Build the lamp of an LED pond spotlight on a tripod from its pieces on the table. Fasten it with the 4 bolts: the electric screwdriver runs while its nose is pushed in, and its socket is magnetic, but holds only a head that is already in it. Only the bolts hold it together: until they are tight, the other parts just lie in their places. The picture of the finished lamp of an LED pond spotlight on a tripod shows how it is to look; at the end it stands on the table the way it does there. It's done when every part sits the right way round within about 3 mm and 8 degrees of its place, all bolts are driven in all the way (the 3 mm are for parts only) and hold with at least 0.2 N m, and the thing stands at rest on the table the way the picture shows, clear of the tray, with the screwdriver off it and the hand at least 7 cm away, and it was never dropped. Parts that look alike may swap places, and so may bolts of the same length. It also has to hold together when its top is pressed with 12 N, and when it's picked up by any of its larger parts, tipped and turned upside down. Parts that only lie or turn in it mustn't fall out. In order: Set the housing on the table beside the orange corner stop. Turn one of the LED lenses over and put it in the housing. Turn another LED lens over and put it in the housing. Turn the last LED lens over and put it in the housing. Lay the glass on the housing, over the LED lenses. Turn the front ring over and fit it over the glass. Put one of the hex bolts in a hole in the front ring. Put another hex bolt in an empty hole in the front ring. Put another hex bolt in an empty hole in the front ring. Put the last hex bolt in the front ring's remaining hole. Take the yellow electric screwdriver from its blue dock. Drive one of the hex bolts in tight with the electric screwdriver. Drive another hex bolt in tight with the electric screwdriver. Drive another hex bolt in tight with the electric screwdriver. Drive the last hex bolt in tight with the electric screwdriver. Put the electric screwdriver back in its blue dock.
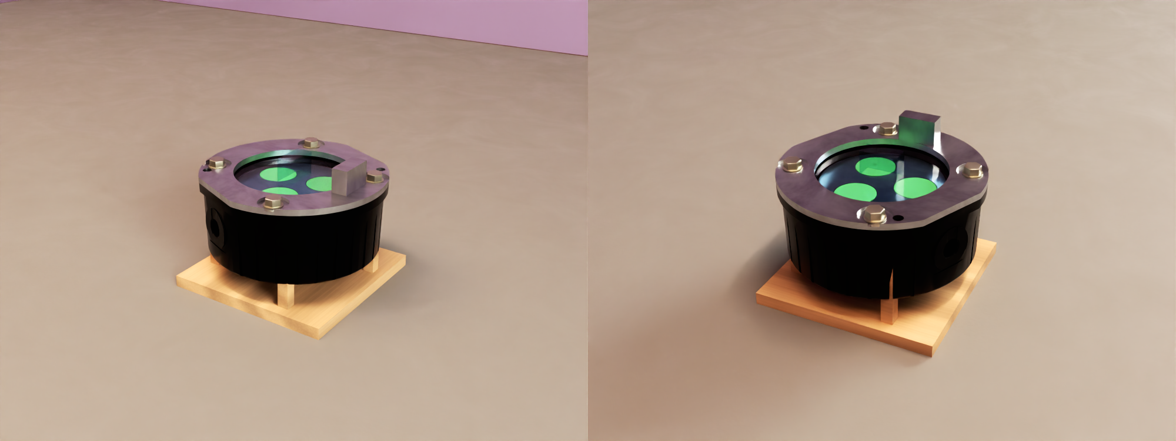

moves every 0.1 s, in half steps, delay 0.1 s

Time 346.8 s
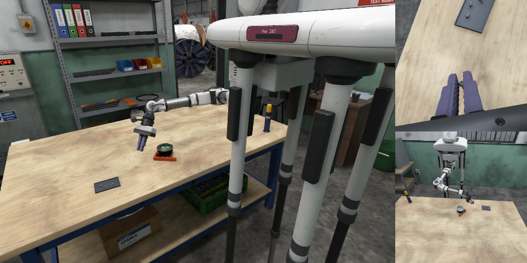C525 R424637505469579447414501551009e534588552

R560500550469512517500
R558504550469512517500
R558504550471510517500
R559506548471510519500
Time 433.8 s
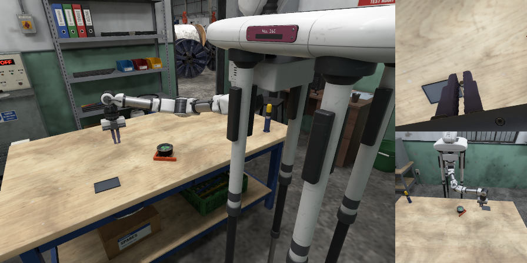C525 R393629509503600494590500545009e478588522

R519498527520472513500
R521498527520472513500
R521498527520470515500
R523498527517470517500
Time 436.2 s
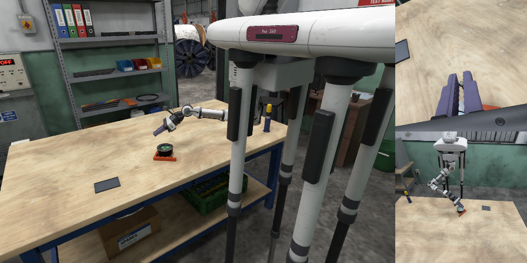C525 R435634541416552482479500598009e571610539

R545526519493470522500
R536530515493476520500
R524534509496484514500
R512528502498490506500
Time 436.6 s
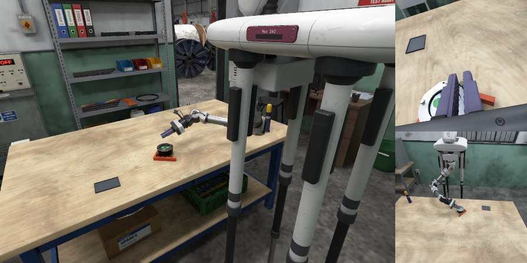C525 R443640545414537464461499592009e576620530

R506518500
R502510500
hold
hold
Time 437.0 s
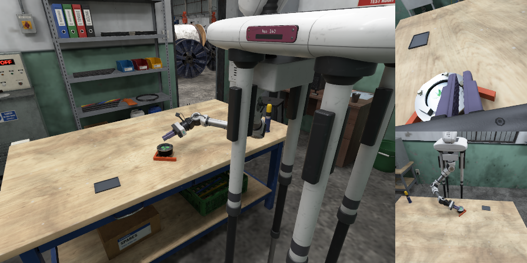C525 R445643545415536462459499591009e576623527

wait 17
R500506500
R500514498
R500516498
R500512500
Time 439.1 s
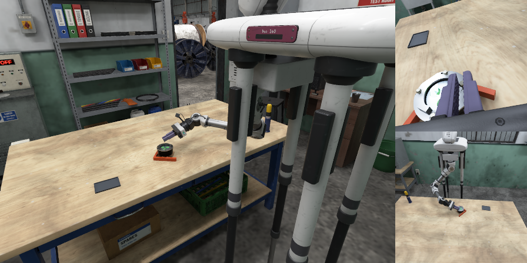C525 R445645545415536462458499591009e575624527

hold
R500502500
hold
hold
hold
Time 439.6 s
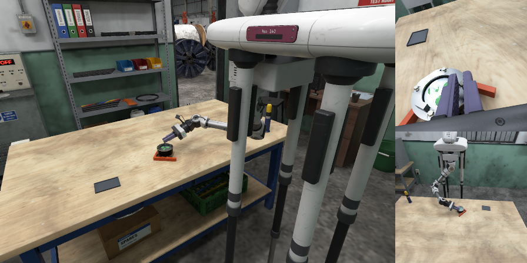C525 R445646545415536462459499591009e575624526

hold
hold
hold
R498500500
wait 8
R500500500502502500500
R498500500504502500500
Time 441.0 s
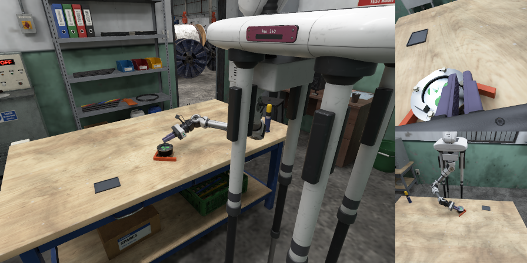C525 R444646545415536462459499591009e575624526

R500500500504500500500
R500500500
hold
hold
hold
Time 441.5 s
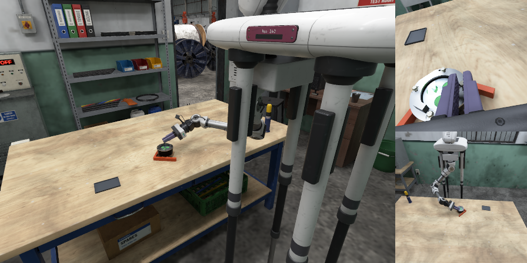C525 R444646545415537463459497591009e575624527

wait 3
R500502500
R500504500
R500506500
R500506500
R500504500
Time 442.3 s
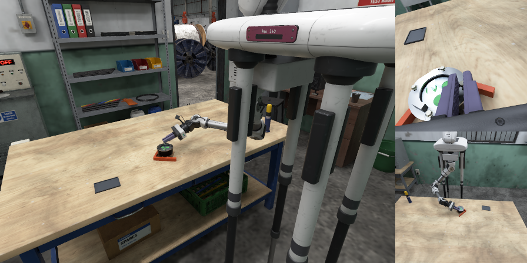C525 R444647545415537463459497591009e575624526

R500504500
R500504500
R500504500
R500504500
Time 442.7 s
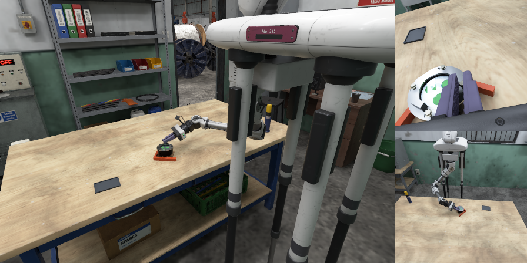C525 R444648545415537463459497591009e575625526

R500504500
R500504500
R500504500
R500504500
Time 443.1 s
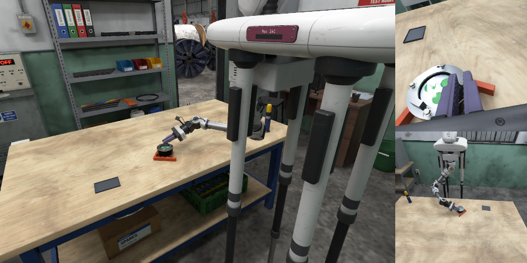C525 R444649545415537463459497591009e575625526

R500504502
hold
hold
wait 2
Re506484512
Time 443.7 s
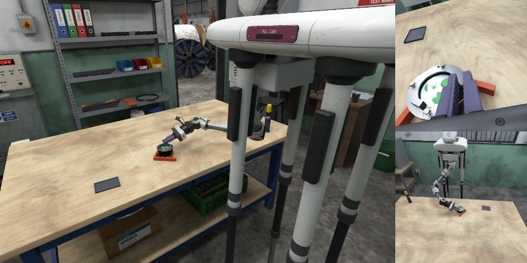C525 R444649545415537463459497591009e575625526

hold
hold
hold
R500502500500500500515
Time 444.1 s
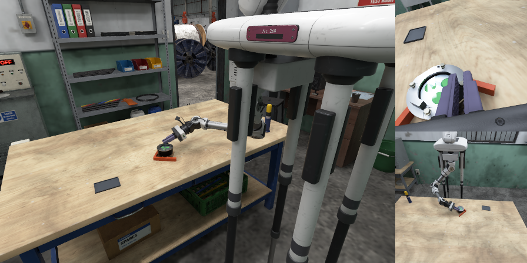C525 R444649545415536463459497591009e575623527

R500502500500500500507
hold
R498500500
hold
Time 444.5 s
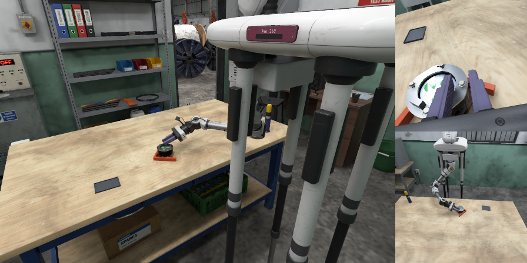C525 R444649545415536463459497591024e575624527

hold
hold
hold
hold
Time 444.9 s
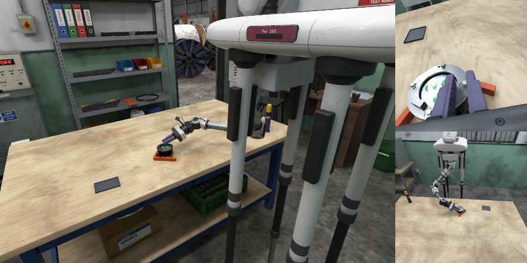C525 R444649545415537463459497591016e575623527

hold
hold
hold
hold
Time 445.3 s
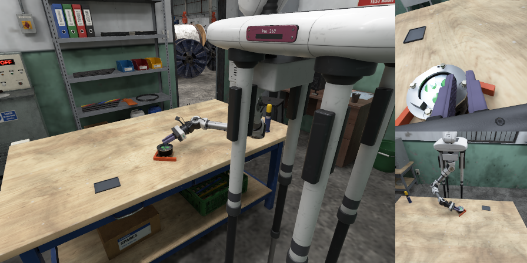C525 R444649545415537463459497591016e575623527

hold
hold
hold
hold
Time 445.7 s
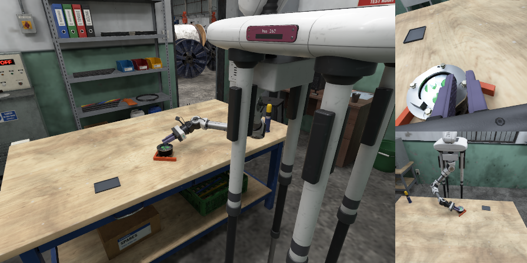C525 R444649545415537463459497591016e575623527

hold
hold
hold
hold
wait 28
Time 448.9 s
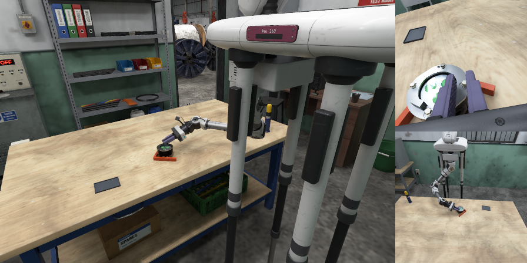C525 R444649545415537463459497591016e575623527

hold
hold
hold
hold
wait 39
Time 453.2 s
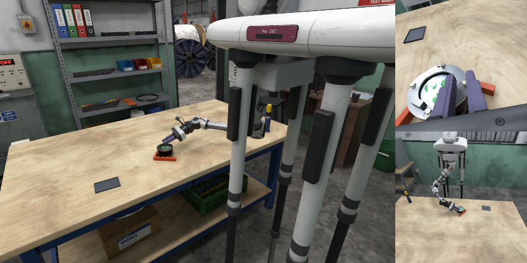C525 R444649545415537463459497591016e575623527

hold
hold
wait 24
R500498500
R500492500
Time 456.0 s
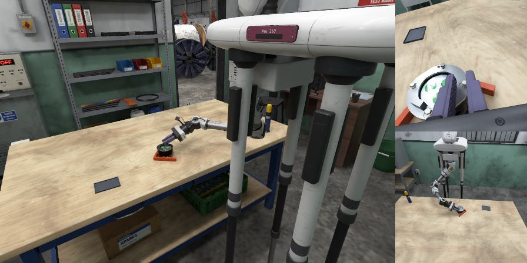C525 R444649545415537463459497591016e575623527

R502480500
R504460502
R512436506502500498505
R526418511502498494500
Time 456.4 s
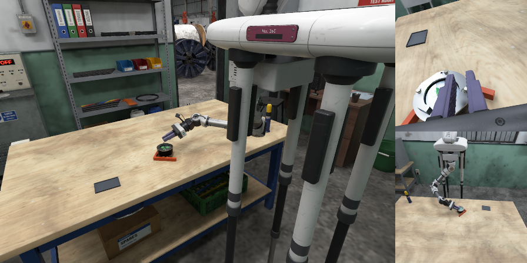C525 R445640545415537463459497591016e578619530

R543412517504498492506
R561418524504496490500
R573430528504496486510
R581440533506496484500
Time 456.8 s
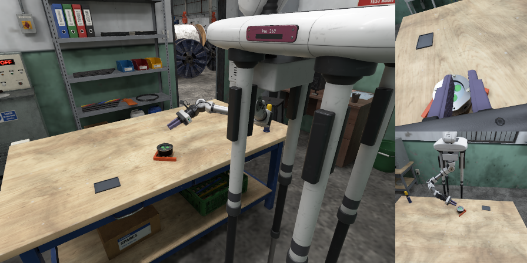C525 R456625549418544463457497590026e584609534

R587448535508496484505
R591454537508494484500
R595460539506494484505
R597464539507496482500
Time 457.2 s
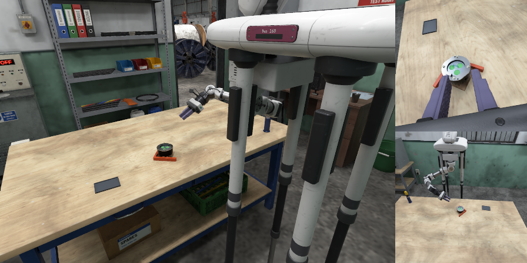C525 R475614557425556463454497589036e595596534

R599470539509496482505
R599474539511494482500
R601478541511494482505
R601480541509494482500
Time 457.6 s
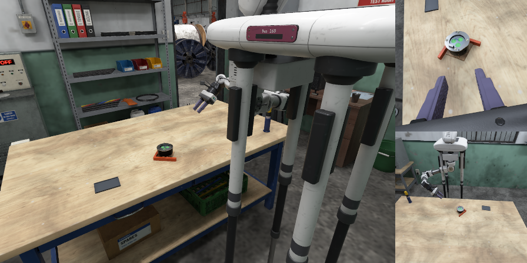C525 R496607565435567465451497587046e604585531

R603482543509494482505
R605484543511494480500
R605486543511496480505
R603488543511496482500
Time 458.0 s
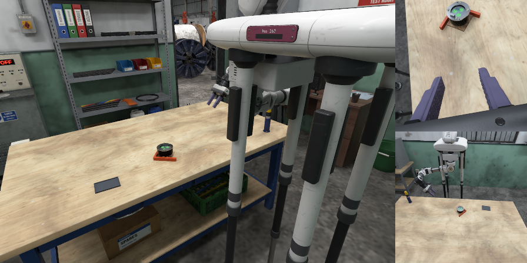C525 R519603574446578468447498585055e610576528

R603490543511496482505
R603490541511494480500
R603492541513494480500e512458488
R603494541513496482500
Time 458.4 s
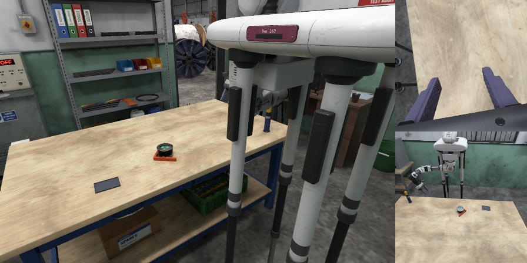C525 R541601583458587473444499583061e614568524

R605496541513496482500
R605500543513494480500
R607502543513496480505
R607502543513496482500
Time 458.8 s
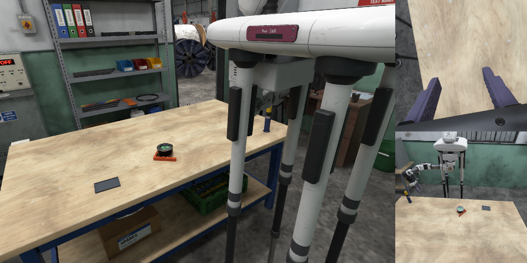C525 R564600592471594480441499581061e616561522

R607502543513496482500
R607506543513496482500
R607508543513494482505
R607510543513494482497
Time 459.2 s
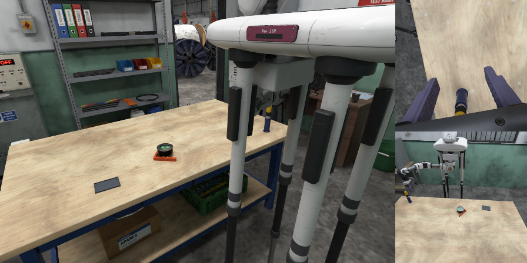C525 R590601602485598489438499579066e617557521

R603510543515496482500
R597514541515496482500
R585518537512496484500
R563520528510498488500
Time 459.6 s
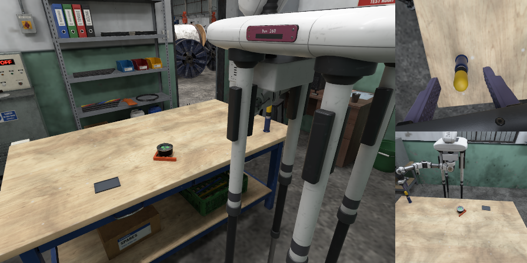C525 R609603609495600497436500577063e616556521

R539520519506498492500
R520516511
R508510506
hold
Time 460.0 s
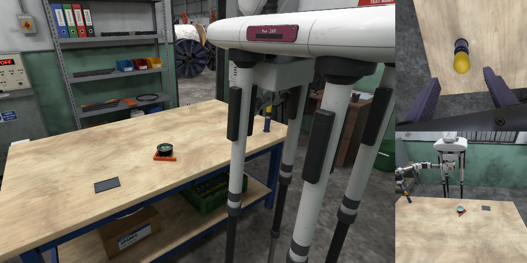C525 R617607612500600500435500576063e615557522

hold
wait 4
R500502500
R500506500
R500514500
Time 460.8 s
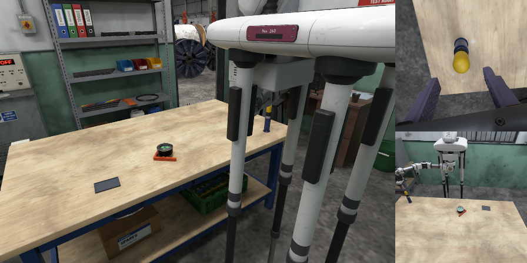C525 R617607613500600500435500576063e615557522

R500528500
R500540502
R500552502
R498560502502500500492
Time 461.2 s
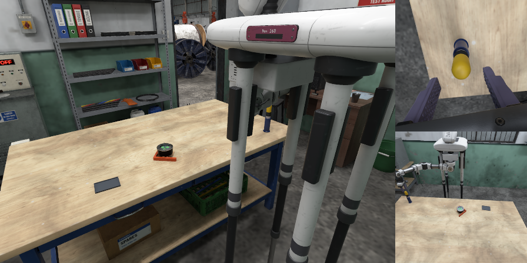C525 R617615613500600500435500576063e615561522

R498564500
R500564500500500500484
R500562500
R500556500500500498481
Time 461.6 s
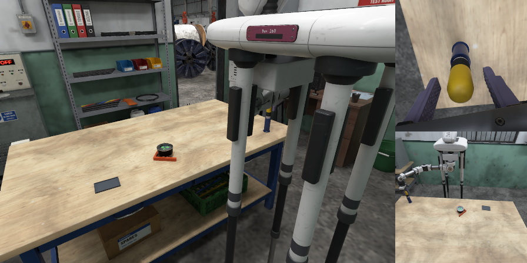C525 R617629613500600500435500576050e616568522

R500544500
R500530500
R500518500
R500510500
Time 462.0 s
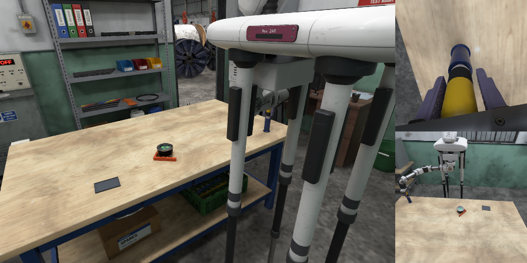C525 R617636613501600500435500576044e615571522

hold
R500500500500500500503
R500500500500500500460
R500500500500500500460
R500500500500500500460
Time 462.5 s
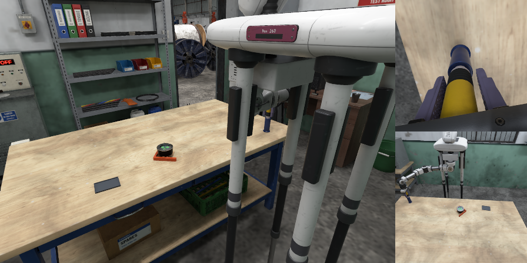C525 R617637613501600500435500576037e615572522

R500500500500500500463
hold
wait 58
R498494502
R498482502
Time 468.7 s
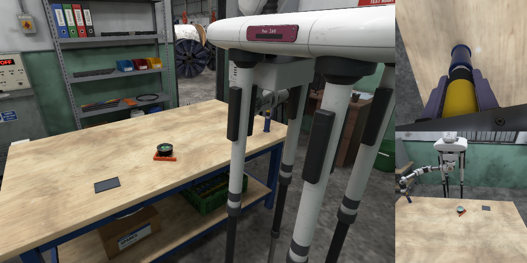C525 R617637613501600500435500576033e615571522

R498458502
R500426498
R500404498
R500394498
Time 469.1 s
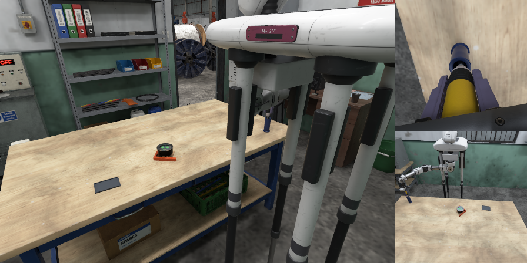C525 R617626613501600501435500576033e616564522

R484408492
R447440476
R417468461
R405482453
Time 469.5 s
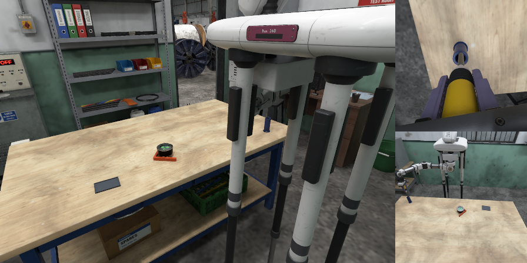C525 R612610610501600501435500576033e617558520

R405488451500500502500
R403494453
R401496453
R401496453e500504500
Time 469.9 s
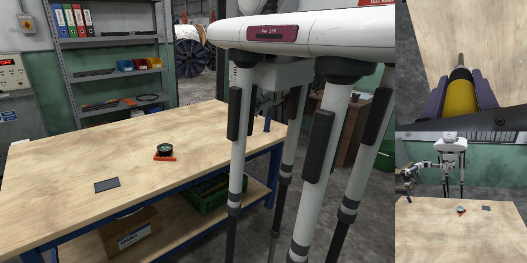C525 R591607601501600501435500576033e621556515

R401496455
R399498457
R399498457
R401500455
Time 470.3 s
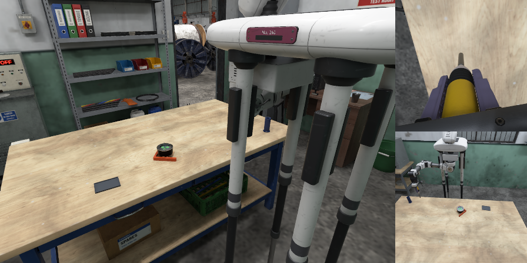C525 R567607590501600501435500576033e619556516

R403500453
R403500455
R403500455
R403500455
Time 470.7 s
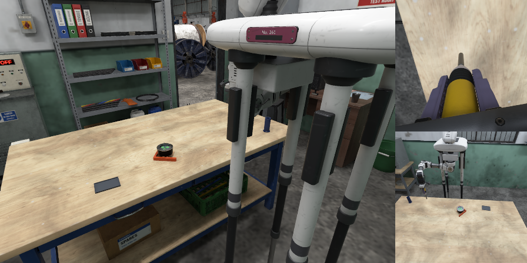C525 R549607581501600501435500576033e616555521

R403500453
R403500453
R403502453
R403504455e442500550
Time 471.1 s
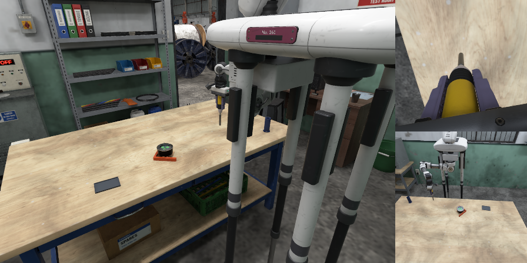C525 R528608571500600501435500576033e608553530

R403504455
R403504455
R403502453
R401502453
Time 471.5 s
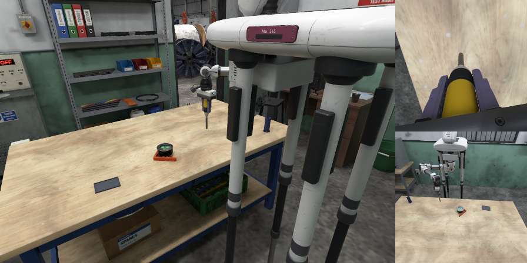C525 R504609560501600501435500576033e590552543

R401504455
R403508455500500500500
R405510453
R405512453
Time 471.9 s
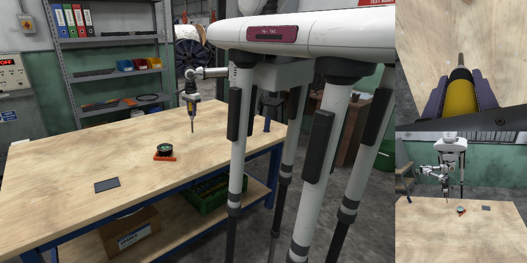C525 R483611551501600501435500576033e570551552

R409514457
R415518461e409514515
R431522468
R453528477
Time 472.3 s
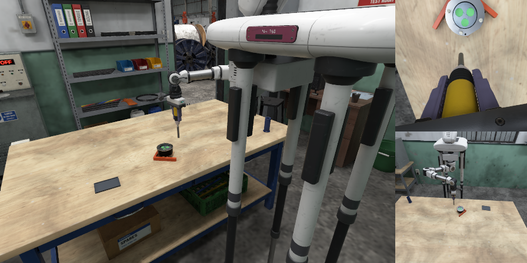C525 R465614543501600501435500576033e554552555

R474526489
R490518496
R498508500
hold
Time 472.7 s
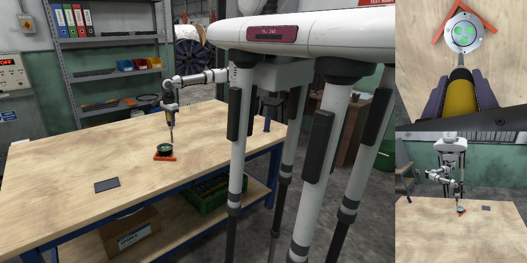C525 R458619539501600501435500576033e547555556

hold
hold
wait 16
R498500498
R496504496
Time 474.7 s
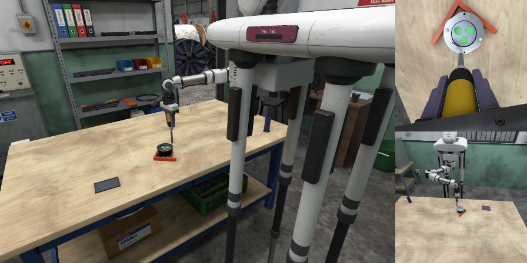C525 R458620540500600501435500576033e547555556

R494504494
R494504496
hold
R500500498
